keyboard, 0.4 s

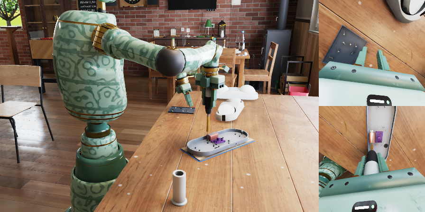R 198 355 1073, 0 100 0, 72 0 -69, 30. L 159 474 1428, 31 95 -6, 14 -11 -98, 30. Base. Camera 542, -1 32 95, 100 2 0

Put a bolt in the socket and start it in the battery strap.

R> x30 L> d2 f5 w37 q13 j8
